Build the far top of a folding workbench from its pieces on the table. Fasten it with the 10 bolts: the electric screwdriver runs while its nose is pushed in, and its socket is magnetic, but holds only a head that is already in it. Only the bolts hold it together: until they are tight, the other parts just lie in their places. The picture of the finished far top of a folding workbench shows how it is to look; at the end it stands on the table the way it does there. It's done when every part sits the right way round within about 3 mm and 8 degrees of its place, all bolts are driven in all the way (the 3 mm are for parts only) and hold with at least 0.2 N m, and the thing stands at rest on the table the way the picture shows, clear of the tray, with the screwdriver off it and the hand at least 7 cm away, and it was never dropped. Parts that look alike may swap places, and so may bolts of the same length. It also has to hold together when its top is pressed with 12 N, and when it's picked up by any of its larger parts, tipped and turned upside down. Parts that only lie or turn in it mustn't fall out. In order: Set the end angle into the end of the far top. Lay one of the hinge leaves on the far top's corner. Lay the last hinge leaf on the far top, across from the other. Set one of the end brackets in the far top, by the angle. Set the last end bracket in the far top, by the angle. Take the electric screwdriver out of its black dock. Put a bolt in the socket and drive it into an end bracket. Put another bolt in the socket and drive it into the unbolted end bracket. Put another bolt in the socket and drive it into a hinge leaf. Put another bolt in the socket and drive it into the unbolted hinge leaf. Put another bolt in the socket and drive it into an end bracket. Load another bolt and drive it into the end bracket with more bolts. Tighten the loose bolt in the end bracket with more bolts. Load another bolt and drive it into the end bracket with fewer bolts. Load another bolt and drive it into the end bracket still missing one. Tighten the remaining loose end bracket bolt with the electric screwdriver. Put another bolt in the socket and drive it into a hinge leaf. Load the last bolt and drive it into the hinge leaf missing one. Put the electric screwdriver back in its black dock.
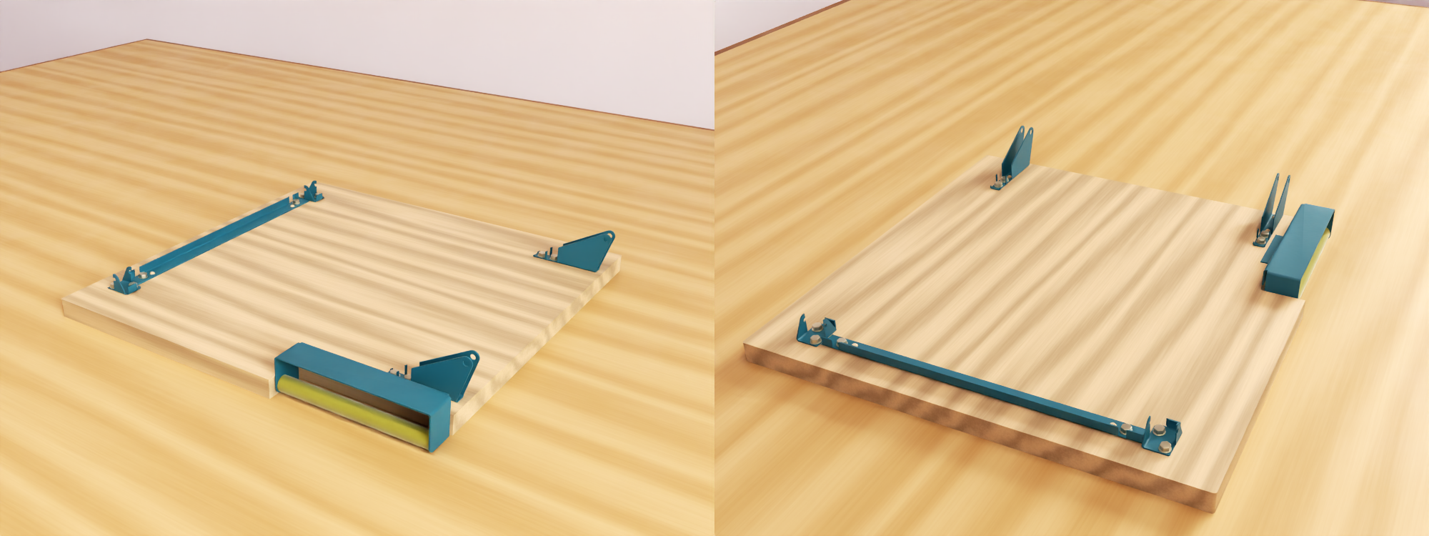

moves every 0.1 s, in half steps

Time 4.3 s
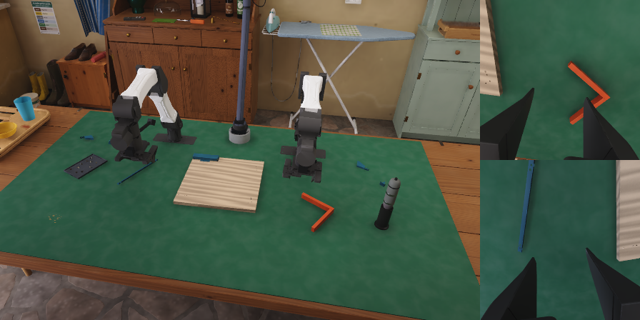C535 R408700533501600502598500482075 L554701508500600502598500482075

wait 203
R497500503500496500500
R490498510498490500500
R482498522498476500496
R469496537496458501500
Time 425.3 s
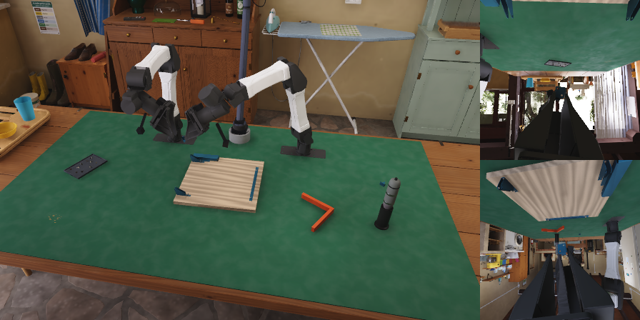C535 R437678546579554471523517596033 L450683543417556509481487403015

R448526505538542522512 L585532516499488466500
R438536507547556527500 L607540522499486457500
R432538509549566526505 L618542523498486455500
R430538507548572524500 L622544524498488453500
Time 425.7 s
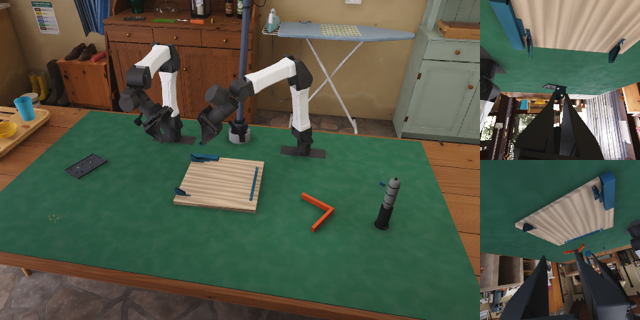C535 R426685547559573466553496585043 L468690546433574502486490401015

R432542507546576523505 L626544524498490451500
R435542504544578521500 L628544525498492451500
R437540502539582520505 L629540527497494449500
R438538499535584519500 L631538529499496447500
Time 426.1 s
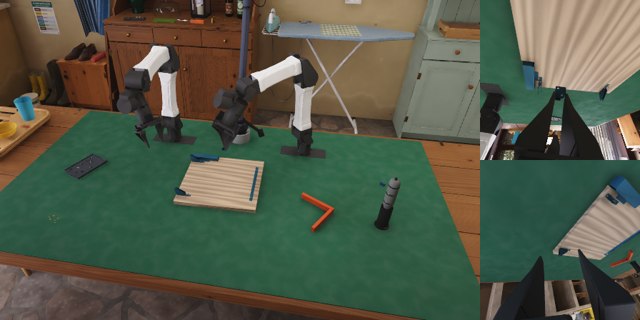C535 R415691548532588465586488549053 L490697550458591498488493401015

R440536499531586520505 L629536529501496447500
R442534498525584519500 L629538529502498444500
R444534496518582518500 L625542528504502442500
R454528496514570515500 L606544524505502448500
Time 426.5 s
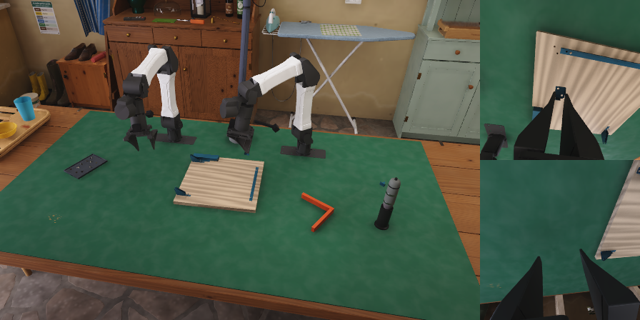C535 R406697547505595468600495501058 L512704555491600499487498401015

R466522495509554512500 L578548518504502460500
R479514498506534509500 L548554512503502475500
R487508499503518503505 L526560509
L511554504
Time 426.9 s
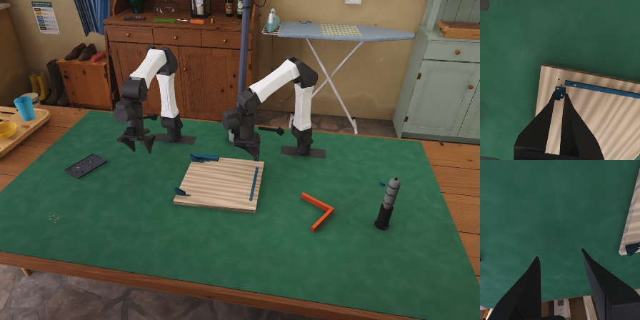C535 R402699547495596471598500481063 L519713556505600500487501401015

R498504500500502502497 L504542501
L500526502
hold
R498502500500502500500 L502506500
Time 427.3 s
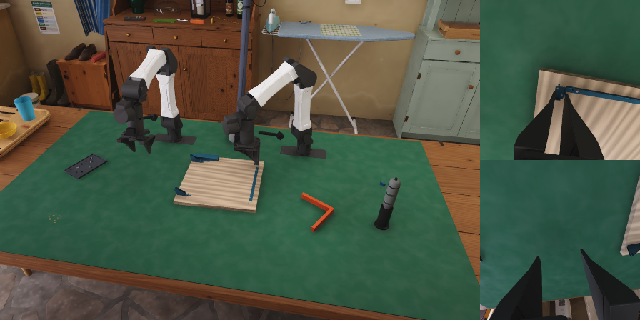C535 R402699547494596471598500481060 L519717556505600500487501401015

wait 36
L502506500500502500500
L502510500500506500500
L502512500
L502512500500504500500
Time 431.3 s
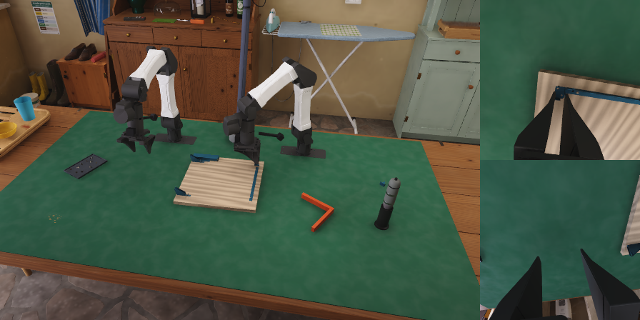C535 R402699547494596471598500481060 L520718556504600500485501401015

L500512500
L502510500
L502508502
L502508502
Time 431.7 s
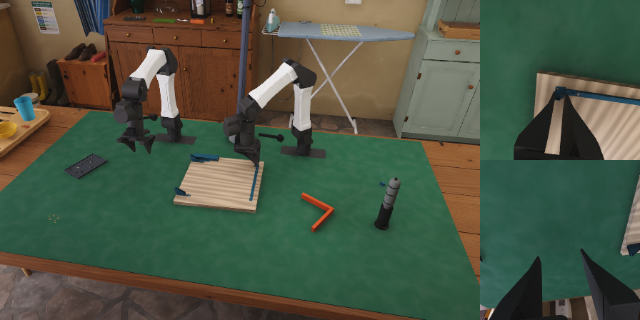C535 R402699547494596471598500481060 L519720557504600500484501401015

L502510502502502498500
hold
L502512500
hold
hold
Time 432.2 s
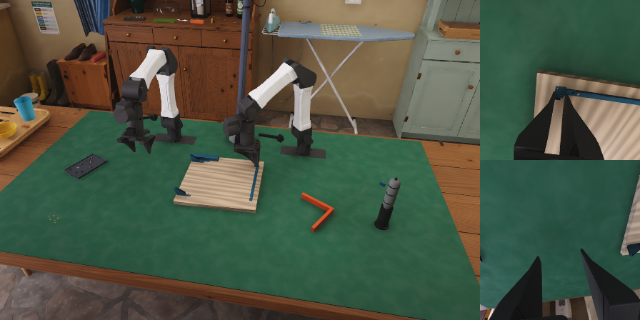C535 R402699547494596471598500481060 L519720556504600500484501401015

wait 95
L502510502
L500504502500500500500
L500500500500500500514
L500500500500500500509
L500500500
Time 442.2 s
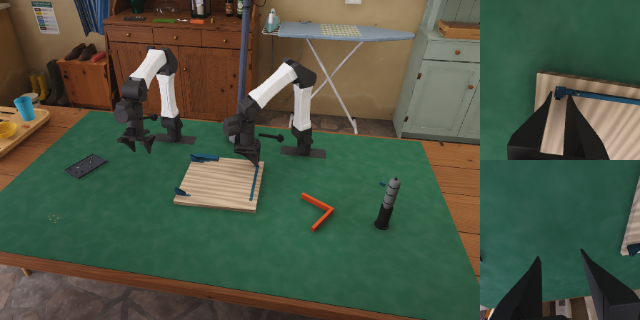C535 R402699547494596471598500481060 L519720556504600500484501401024

hold
L498498500
L498492500
L498482498
L499468496498500502500
L499454494498498502500
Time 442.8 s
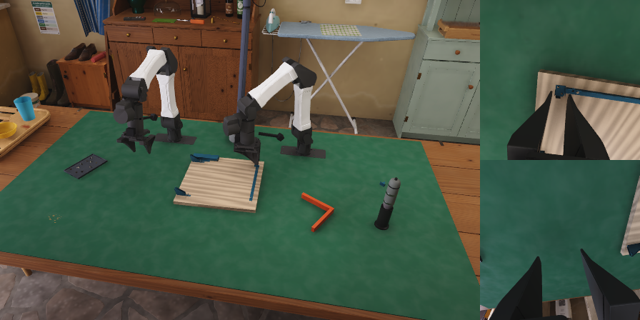C535 R402699547494596472598500481060 L520717556504600501484501401024

L500440492498494502500
L504434481500488500500
L515440458500472500500
L526452433500456498500
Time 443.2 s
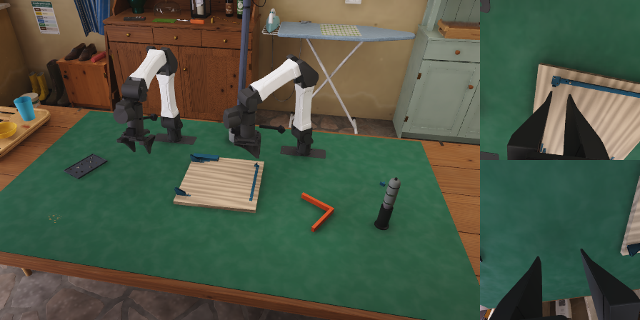C535 R402699547494596472598500481060 L520708553504600501491501400024

L542466411500440498500
L554476400500430498500
L568480397500428498500
L578482399498428498500
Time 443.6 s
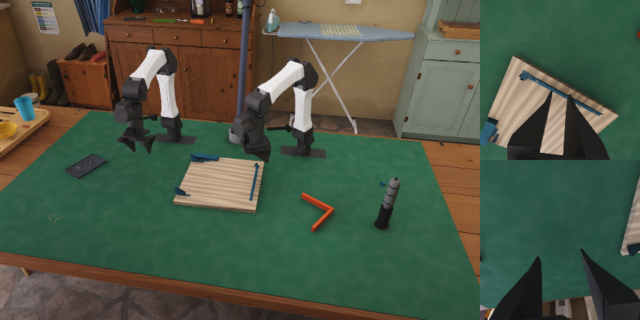C535 R402699547494596472598500481060 L528703537504600502529500404024

L586484405498430498500
L593486412500430498500
L599486421500432498500
L605488430500432498500
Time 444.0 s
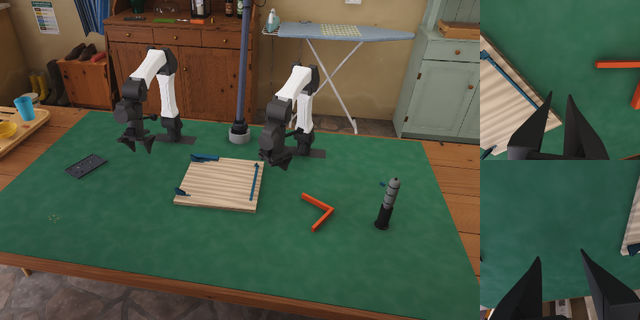C535 R402699547494596472598500481060 L543700521504600502565499424024

L611488439500432498500
L615492446500434500503
L619498455500436500500
L623504465500438498506
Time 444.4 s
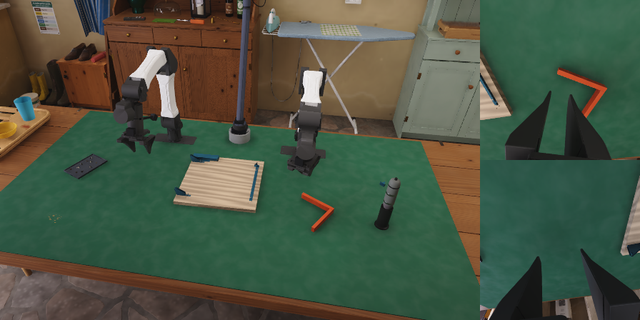C535 R402699547494596472598500481060 L562699511504600503590498456027

L623512473500440498500
L624518477500440498505
L626522487500440500500
L626522495500442500505
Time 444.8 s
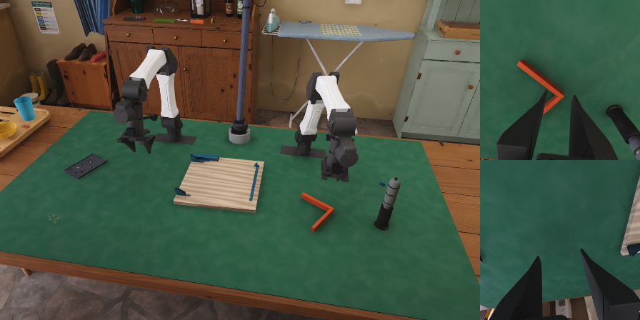C535 R402699547494596472598500481060 L583701507503600504599497490038

L628522505500442500500
L627522511500444498505
L625524520500444500500
L622524526500444500505
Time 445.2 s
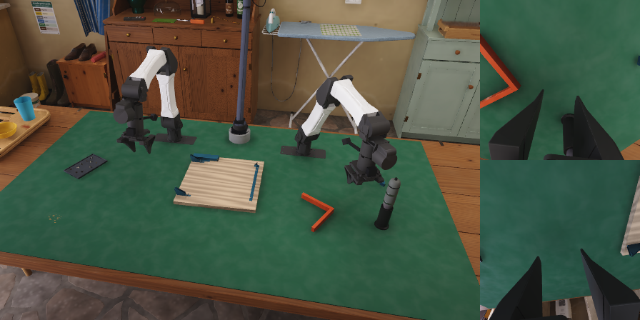C535 R402699547494596472598500481060 L605705509502600505597497524048

L619522537500446500500
L616522544500446500506
L614524551500446500500
L610526556502446500504
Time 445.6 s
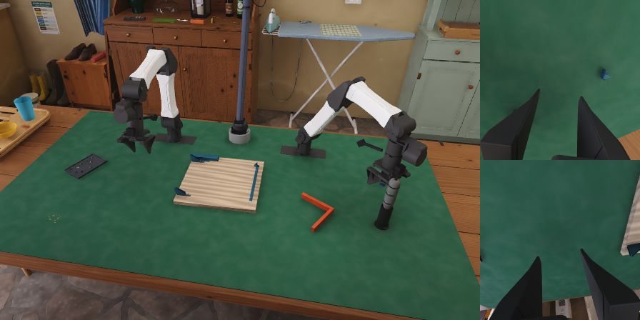C535 R402699547494596472598500481060 L625709516501600505584496554059

L604526563502450500500
L596524563500452498500
L576518555500462498500
L554514541500472500500
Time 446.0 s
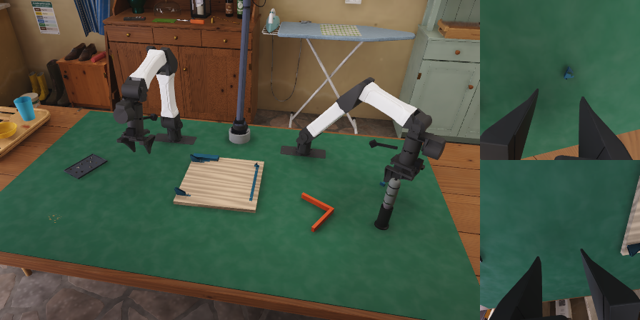C535 R402699547494596472598500481060 L641712526500600506566496575063

hold
L515506511500492500505
hold
hold
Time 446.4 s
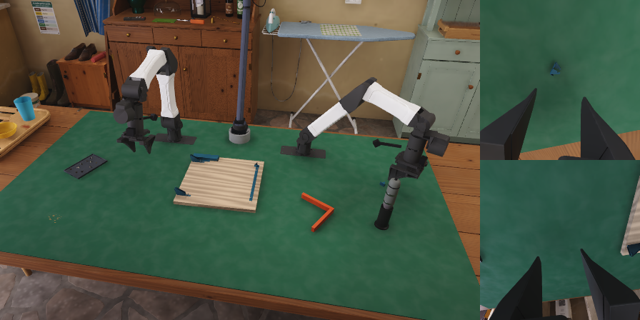C535 R402699547494596472598500481060 L645713529500600505561496579068

L500504500502500500497
hold
hold
hold
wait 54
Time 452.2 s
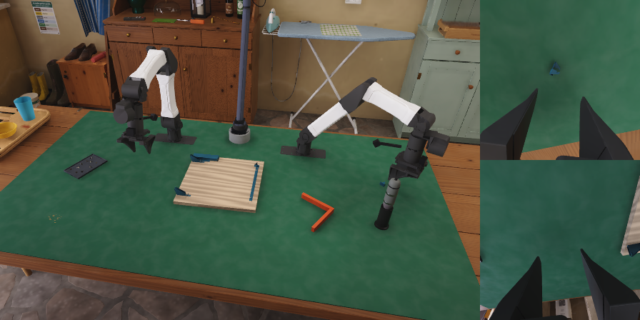C535 R402699547494596472598500481060 L645713529500600506561495579065

L500502500500500500503
L498502500502510500500
L494502501505522497492
L491502506511542494500
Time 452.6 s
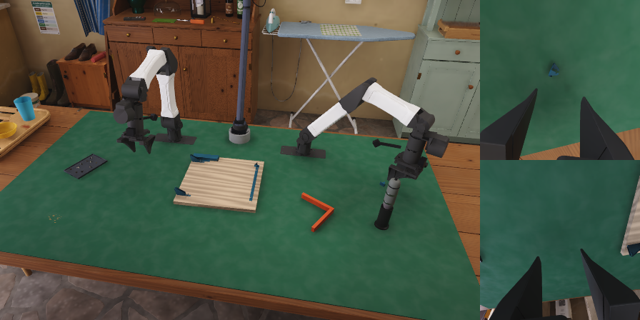C535 R402699547494596472598500481060 L644714530501600508567493574060

L488502509515558493489
L488500509517572492500
L490500510519578494495
L492500510521580493500
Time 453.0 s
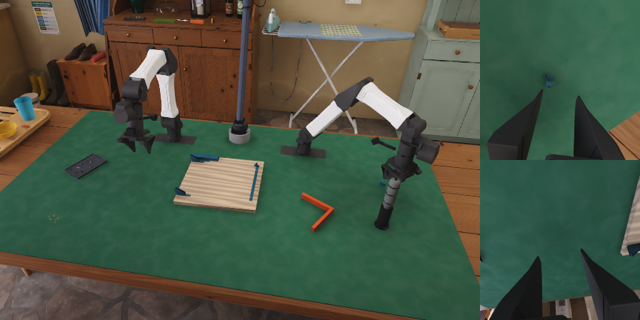C535 R402699547494596472598500481060 L642714531510598516591484539050

L493500508525582494496
L493502506528582496500
L493502504528580498495
L492502502531580499500
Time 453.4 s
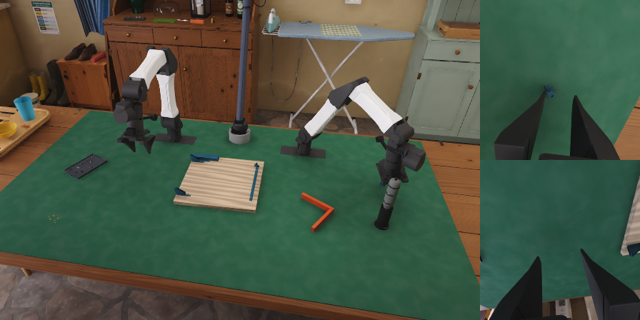C535 R402699547494596472598500481060 L641715532522595524597480489041

L493500497533580499496
L492500493535580501500
L490502492535578501496
L488502490535576502500
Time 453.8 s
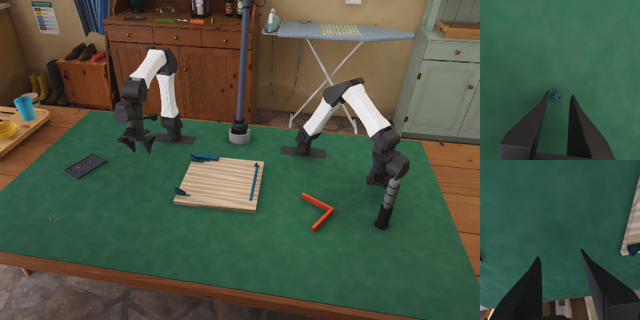C535 R402699547494596472598500481060 L640716531534589530581488443033

L487500488535572502500
L490500490531558501500
L492498492522540499500
L495498497512524499500
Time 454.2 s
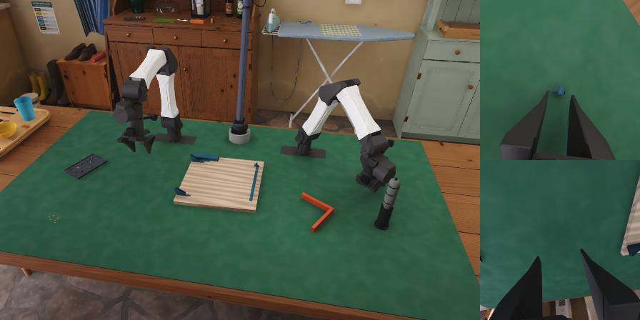C535 R402699547494596472598500481060 L638716530543584533559501419033

L498498498506512499503
L500498500502504500500
L500496498500502500495
hold
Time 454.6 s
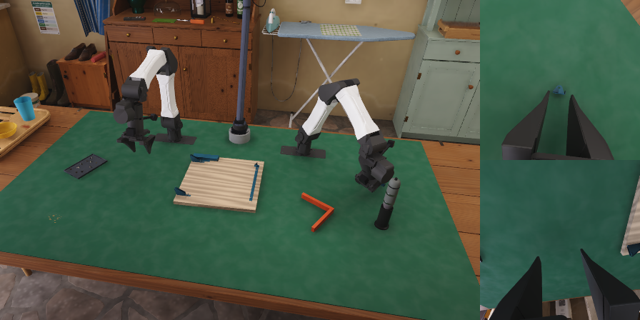C535 R402699547494596472598500481060 L638716530544584533557502418031

L500498498
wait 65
L500498500498500502500
L502498500493500508500
L502498500489498517500
L504498501481496527500
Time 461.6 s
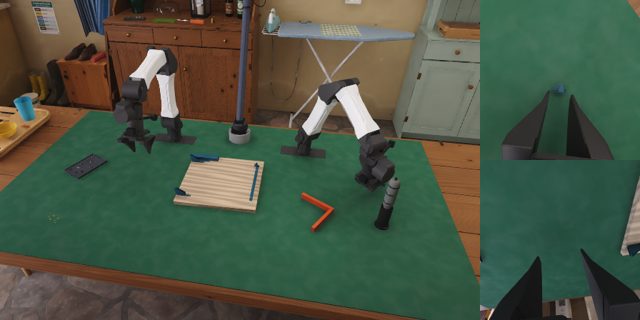C535 R402699547494596472598500481060 L638717530540586531557503418031

L504498499478496531500
L502498498479498527500
L500496498486500519500
L500496498492500512500
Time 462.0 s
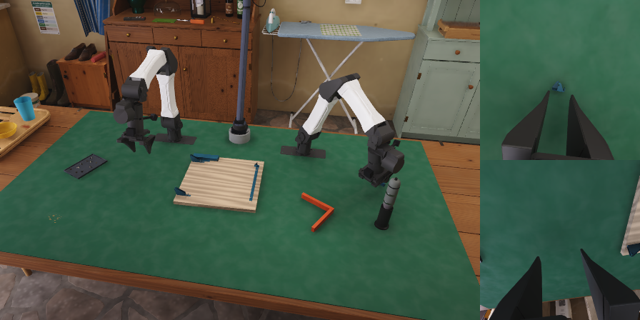C535 R402699547494596472598500481060 L638717530525594521558503419031

R498500498
hold
L502496500
hold
hold
L502496500498500500500
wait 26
L500498500
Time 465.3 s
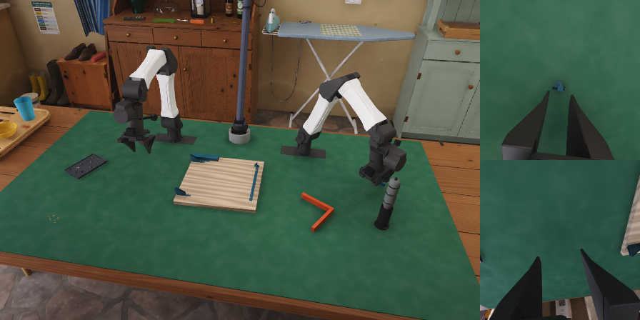C535 R402699547494596472598500481060 L638717530522595520558504419031

L500512502500500500500
L501530506502498500500
R500500500500500500500 L499540506
L499544506
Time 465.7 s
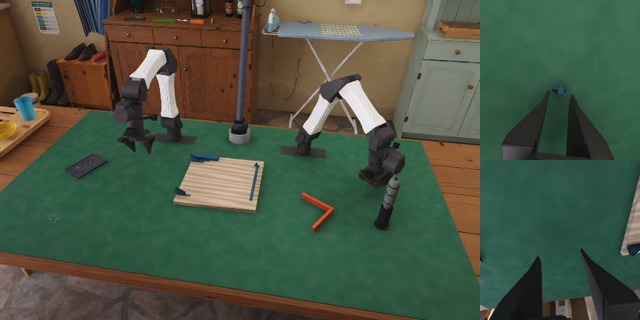C535 R402699547494596472598500481060 L638721530523595521559503419031

L501536506502498500500
L501526504
hold
L499508504502498500483
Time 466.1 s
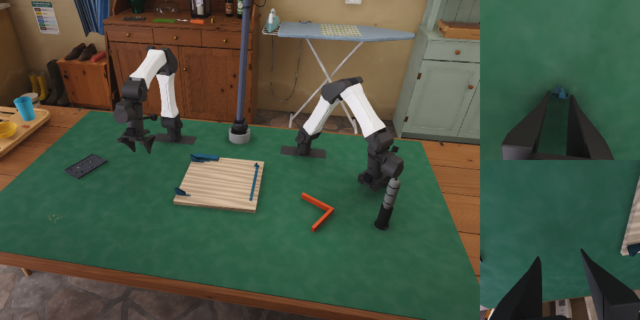C535 R402699547494596472598500481060 L638725530523595521559503419031

hold
hold
hold
R500500498500500500503 L501504504
R509498486498500498500 L500492502500500500492
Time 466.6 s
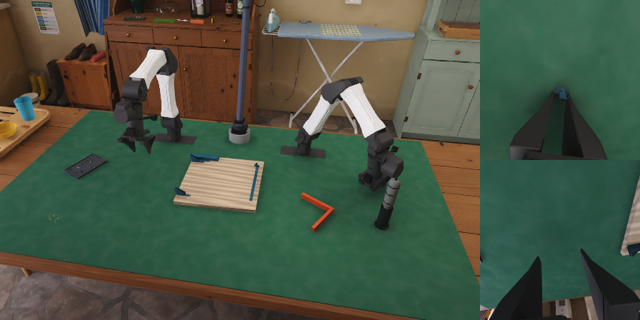C535 R402699547494596472598500481060 L638725531523595521559504420020

R520494469493502495496 L502474500
R537486447484504493500 L501450496498500498500
R554478427477506491493 L498430490496500499500
R568474418475506489500 L485424487490490500500
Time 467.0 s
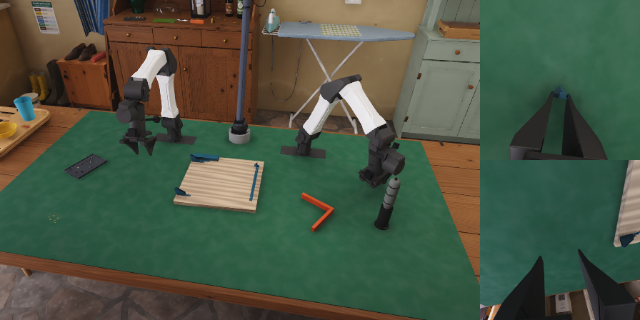C535 R408697540497594465598495479053 L638719530523595521559504419020

R578472415477506487497 L467432481482478502500
R584472418478504484500 L435448467471462506500
R590472423478504482497 L411462456461448511500
R593472428479504480500 L393470452460438515500
